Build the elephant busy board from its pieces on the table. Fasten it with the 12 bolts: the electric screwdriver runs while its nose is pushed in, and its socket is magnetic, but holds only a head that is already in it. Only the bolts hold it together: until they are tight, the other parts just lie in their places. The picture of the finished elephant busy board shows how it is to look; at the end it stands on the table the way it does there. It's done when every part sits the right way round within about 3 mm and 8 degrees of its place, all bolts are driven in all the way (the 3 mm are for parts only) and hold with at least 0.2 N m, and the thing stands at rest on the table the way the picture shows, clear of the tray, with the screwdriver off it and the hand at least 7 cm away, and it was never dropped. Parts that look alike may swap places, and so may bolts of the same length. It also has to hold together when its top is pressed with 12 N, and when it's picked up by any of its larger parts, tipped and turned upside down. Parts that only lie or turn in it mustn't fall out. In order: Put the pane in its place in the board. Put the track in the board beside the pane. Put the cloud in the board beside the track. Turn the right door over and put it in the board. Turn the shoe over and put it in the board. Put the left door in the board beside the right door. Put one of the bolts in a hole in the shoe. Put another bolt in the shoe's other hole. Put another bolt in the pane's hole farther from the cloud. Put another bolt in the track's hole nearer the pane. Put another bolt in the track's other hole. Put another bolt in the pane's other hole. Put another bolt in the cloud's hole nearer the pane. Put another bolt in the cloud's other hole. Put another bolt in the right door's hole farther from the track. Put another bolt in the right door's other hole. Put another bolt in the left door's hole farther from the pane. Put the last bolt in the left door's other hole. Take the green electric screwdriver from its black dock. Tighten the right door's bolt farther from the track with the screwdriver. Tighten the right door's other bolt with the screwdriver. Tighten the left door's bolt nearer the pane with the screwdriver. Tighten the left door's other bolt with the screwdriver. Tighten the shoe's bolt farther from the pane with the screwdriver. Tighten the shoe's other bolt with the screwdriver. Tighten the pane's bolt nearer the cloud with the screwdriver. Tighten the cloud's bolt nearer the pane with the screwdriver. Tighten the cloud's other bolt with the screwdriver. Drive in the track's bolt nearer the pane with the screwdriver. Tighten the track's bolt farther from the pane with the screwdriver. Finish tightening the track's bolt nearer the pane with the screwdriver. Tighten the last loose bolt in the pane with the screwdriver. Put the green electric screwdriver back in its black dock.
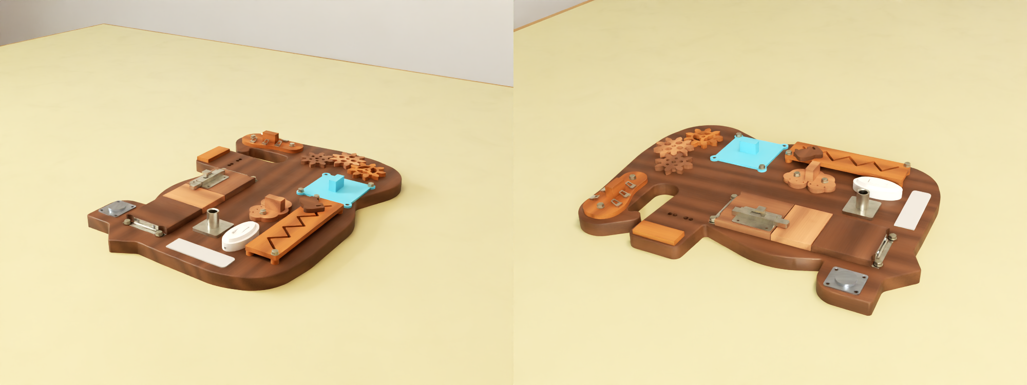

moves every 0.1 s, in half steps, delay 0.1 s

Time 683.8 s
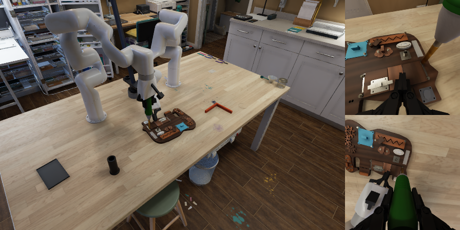C539 R465656466500600499436499423037e370565506 L473696483530564429408500461000e491573571

hold
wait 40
R504492501
R517478501
R539468505
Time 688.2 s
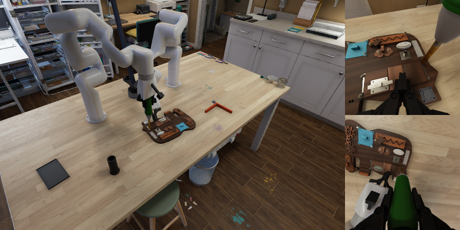C539 R466655466500600499436499423037e371565506 L473696483530564429408500461000e491573571

R567474512
R588486518
R598492521
R597490526
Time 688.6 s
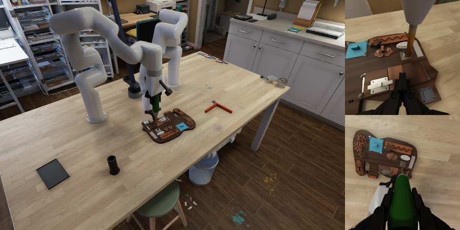C539 R480651469499600499436499423037e383564498 L473696483530564429408500461000e491573571

R590494538
R575492554
R539492569
R511494573
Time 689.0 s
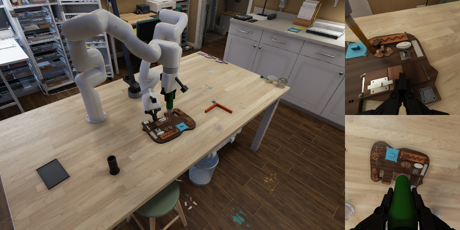C539 R497650478499600499436499423037e393565492 L473696483530564429408500461000e491573571

R493500551
R489504524
R491502508
R495498506
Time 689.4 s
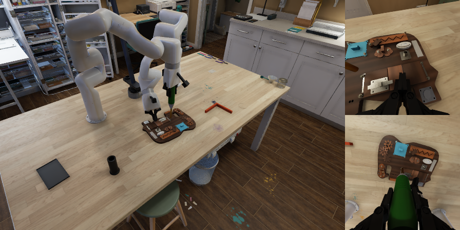C539 R496650487500600499436499423037e391565494 L473696483530564429408500461000e491573571

hold
R498498503
hold
hold
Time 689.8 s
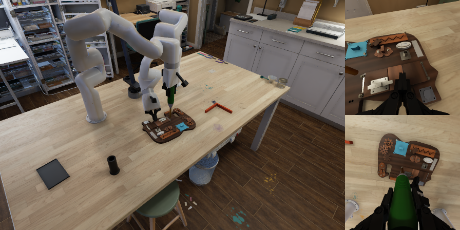C539 R495651488500600499436499423037e391565494 L473696483530564429408500461000e491573571

hold
hold
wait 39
R500504500
R502520501
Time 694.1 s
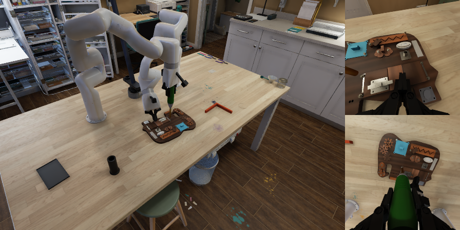C539 R495651488500600499436499423037e391565494 L473696483530564429408500461000e491573571

R502536504
R501532506
hold
hold
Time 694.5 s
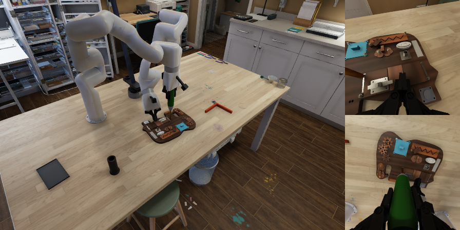C539 R496656488500600499436499423037e393565494 L473696483530564429408500461000e491573571

hold
hold
hold
hold
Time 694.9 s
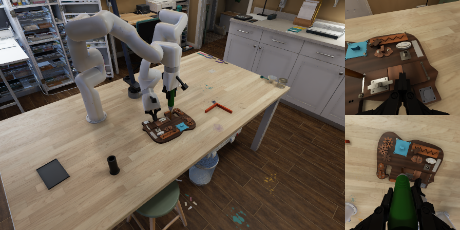C539 R496656488500600499436499423037e393565494 L473696483530564429408500461000e491573571

R500502497
R498502493
hold
hold
hold
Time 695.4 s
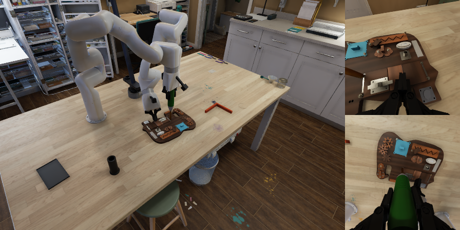C539 R496656488501600500436500423037e392565493 L473696483530564429408500461000e491573571

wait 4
R498504499
R498506499
R498506499
R500506497
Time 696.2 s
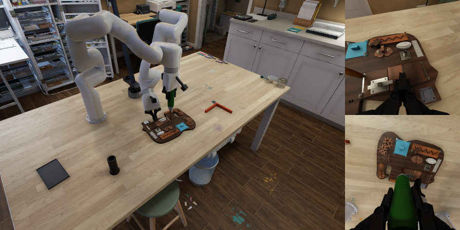C539 R496656488501600500436500423037e392565493 L473696483530564429408500461000e491573571

R498508499
hold
hold
R498506499
hold
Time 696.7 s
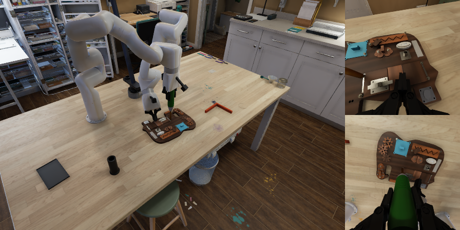C539 R496657488500600500436500423037e393565493 L473696483530564429408500461000e491573571

R498508499
hold
hold
hold
R498508499
hold
hold
R497508498
hold
hold
hold
R498508499
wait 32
R498504499
R498496499
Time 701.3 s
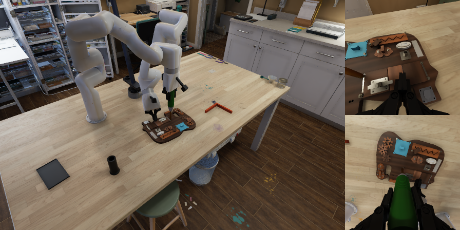C539 R496657488500600500436500423037e393565493 L473696483530564429408500461000e491573571

R498488499
R498484499
R500482497
hold
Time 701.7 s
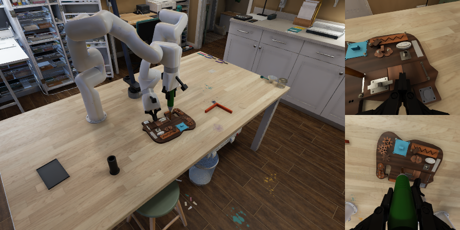C539 R495655487500600499436499423037e392565494 L473696483530564429408500461000e491573571

hold
hold
hold
R502496501
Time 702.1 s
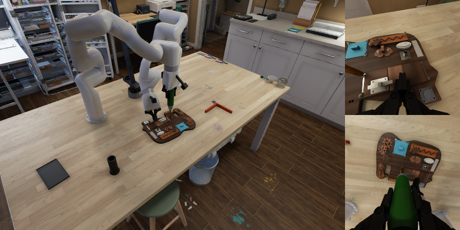C539 R495654487500600499436499423037e392565494 L473696483530564429408500461000e491573571

hold
R502492501
R499486502
R499480502
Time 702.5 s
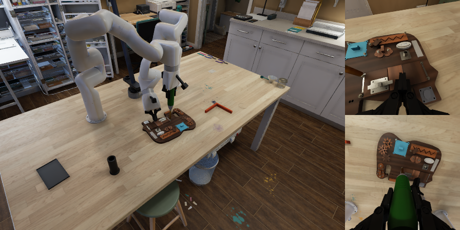C539 R495654487500600499436499423037e392565494 L473696483530564429408500461000e491573571

R500484500
R501490498
R500492500
R502492501
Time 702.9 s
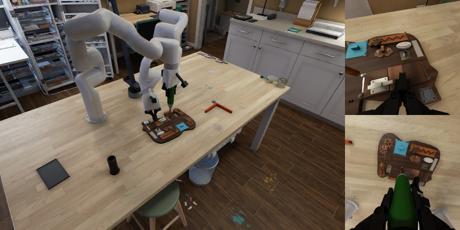C539 R495651487500600499436499423037e391565494 L473696483530564429408500461000e491573571

hold
hold
hold
hold
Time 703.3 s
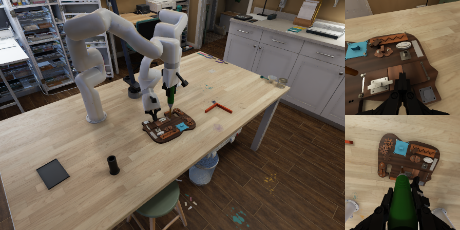C539 R495651488500600499436499423037e391565494 L473696483530564429408500461000e491573571

hold
hold
hold
hold
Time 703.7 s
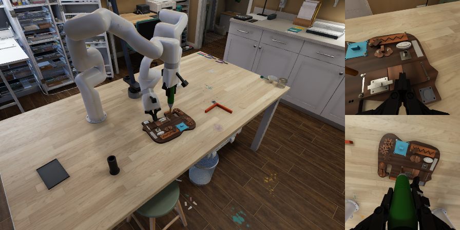C539 R495651488500600499436499423037e391565494 L473696483530564429408500461000e491573571

hold
hold
hold
hold
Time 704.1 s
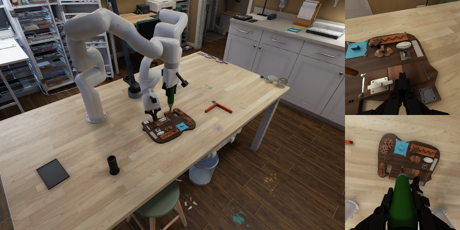C539 R495651488500600499436499423037e391565494 L473696483530564429408500461000e491573571

hold
hold
hold
hold
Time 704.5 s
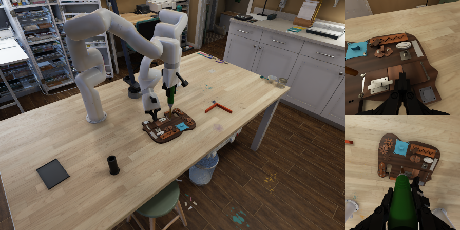C539 R495651488500600499436499423037e391565494 L473696483530564429408500461000e491573571

hold
hold
hold
hold
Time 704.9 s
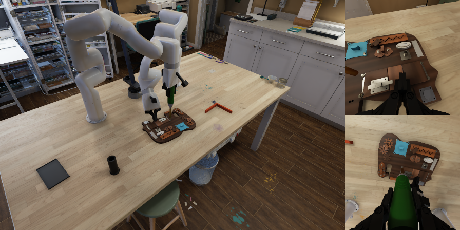C539 R495651488500600499436499423037e391565494 L473696483530564429408500461000e491573571

hold
hold
hold
hold
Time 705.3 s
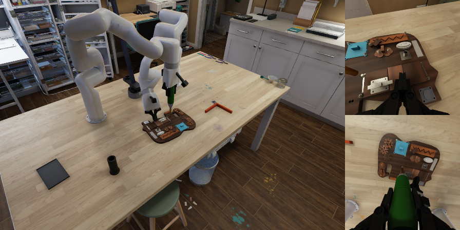C539 R495651488500600499436499423037e391565494 L473696483530564429408500461000e491573571

hold
hold
hold
hold
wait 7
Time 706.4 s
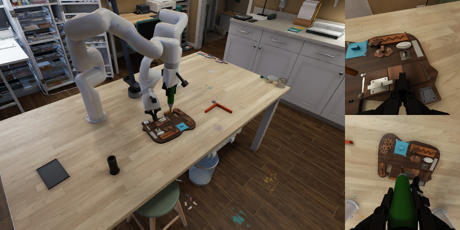C539 R495651488500600499436499423037e391565494 L473696483530564429408500461000e491573571

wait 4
R500498500
R500512500
R502528501
R500536503
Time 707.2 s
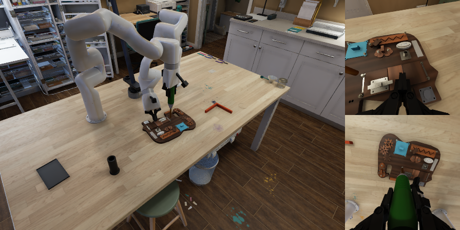C539 R496655488500600499436499423037e392565494 L473696483530564429408500461000e491573571

R502520501
hold
hold
hold
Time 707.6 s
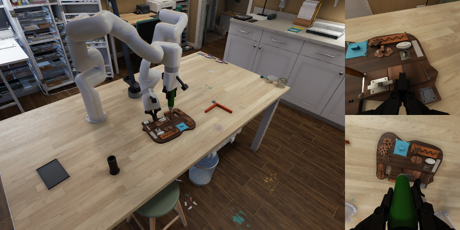C539 R496656488500600499436499423037e393565493 L473696483530564429408500461000e491573571

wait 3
R497502500
R496502499
hold
hold
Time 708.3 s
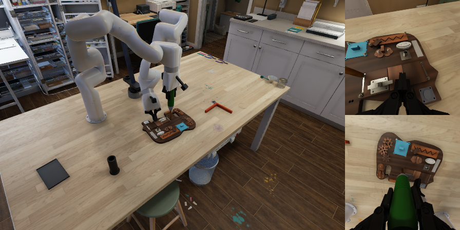C539 R495656488501600499436499423037e392565494 L473696483530564429408500461000e491573571

hold
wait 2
R500504500
hold
R500506500
